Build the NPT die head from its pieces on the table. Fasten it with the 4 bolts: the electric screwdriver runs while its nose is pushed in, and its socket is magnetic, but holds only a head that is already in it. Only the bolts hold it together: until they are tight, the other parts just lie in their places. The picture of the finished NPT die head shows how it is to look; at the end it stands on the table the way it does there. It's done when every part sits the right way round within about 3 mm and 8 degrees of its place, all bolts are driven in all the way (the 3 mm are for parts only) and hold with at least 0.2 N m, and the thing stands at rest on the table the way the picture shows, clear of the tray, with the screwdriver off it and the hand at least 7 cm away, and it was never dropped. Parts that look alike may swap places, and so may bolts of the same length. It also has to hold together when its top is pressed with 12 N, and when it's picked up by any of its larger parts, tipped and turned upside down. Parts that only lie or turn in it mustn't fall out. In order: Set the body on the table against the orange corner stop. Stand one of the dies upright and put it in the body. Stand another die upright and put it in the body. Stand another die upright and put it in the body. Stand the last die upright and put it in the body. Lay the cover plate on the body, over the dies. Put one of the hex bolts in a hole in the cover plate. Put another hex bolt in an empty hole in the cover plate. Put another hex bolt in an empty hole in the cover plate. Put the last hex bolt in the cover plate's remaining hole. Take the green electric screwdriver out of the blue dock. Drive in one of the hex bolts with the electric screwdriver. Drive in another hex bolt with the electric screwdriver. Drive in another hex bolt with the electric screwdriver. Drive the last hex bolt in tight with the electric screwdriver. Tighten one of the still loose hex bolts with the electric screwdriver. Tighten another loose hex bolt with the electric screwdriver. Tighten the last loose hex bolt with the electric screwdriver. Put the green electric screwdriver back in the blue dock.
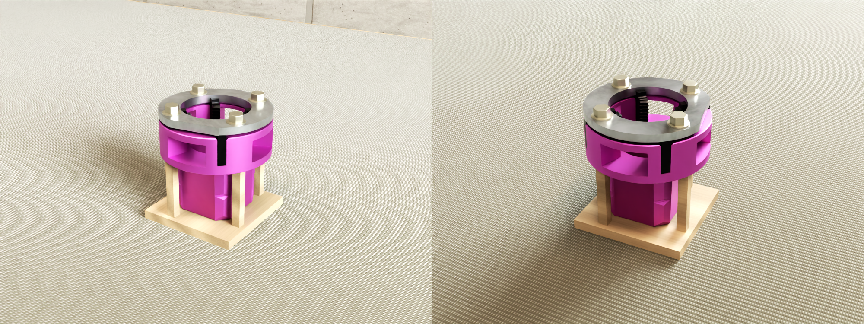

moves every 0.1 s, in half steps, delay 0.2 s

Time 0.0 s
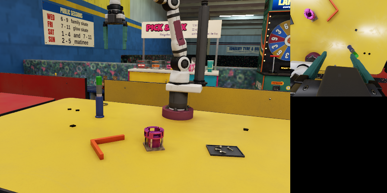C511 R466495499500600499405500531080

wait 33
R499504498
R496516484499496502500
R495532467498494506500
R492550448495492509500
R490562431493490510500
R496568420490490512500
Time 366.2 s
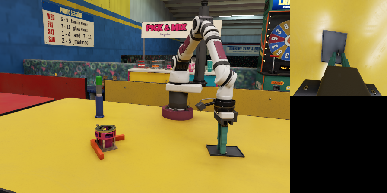C511 R569581424504600499499499400017

hold
R500502500500500500493
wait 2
R501504502502500499496
hold
R499502502500500500496
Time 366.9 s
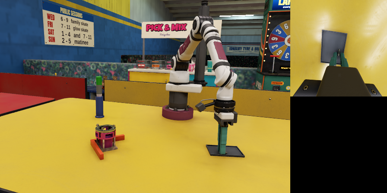C511 R569582424504600499499499400011

hold
hold
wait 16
R499498502502500501500
R495482505
R485466508503500505500
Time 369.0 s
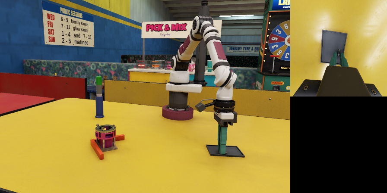C511 R569582424504600499499499400011

R461456522507500512500
R438454536512500518500
R421454544514500525500
R414454548515502529500
R407458551514504533500
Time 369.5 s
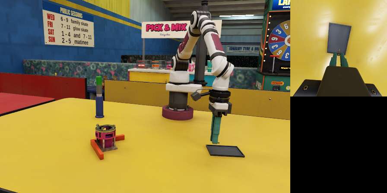C511 R561573428497600503499503400011

R400464551515504535500
R398470546514504537500
R397474542512504539500
R398476538509504540500
R400478532508504540500
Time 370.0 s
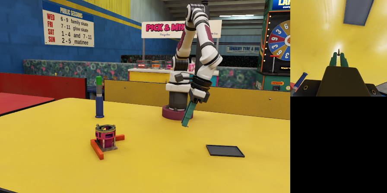C511 R535563442469594515494514401011

R401480526508502540500
R405482521505500541500
R408484516503498540500
R409486512501494540500
R413486505499492539500
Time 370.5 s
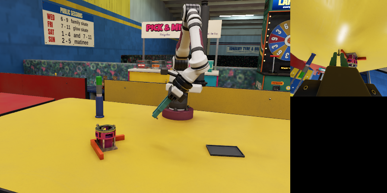C511 R508557450440577522486517402011

R417486499497490539500
R424484495495486538500
R428484490494484536500
R434488483493480533500
R442492477491478531500
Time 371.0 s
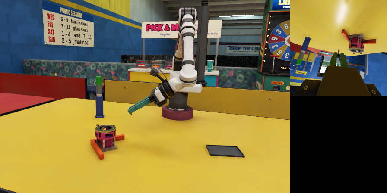C511 R484554451416552516488511401011

R452498472489474526500
R461506468488472521500
R473514470489472518500
R483520472489474511500
R491526481493484504500
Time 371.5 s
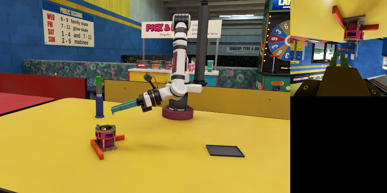C511 R469552445404529494507501400011

R498526491498492501500
R501516498
hold
hold
hold
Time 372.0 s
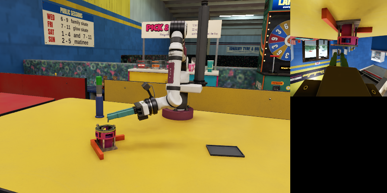C511 R467558440405523480520496402011

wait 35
R501502498
R501506496
R501508498
R501508498
R501506498
R498504499
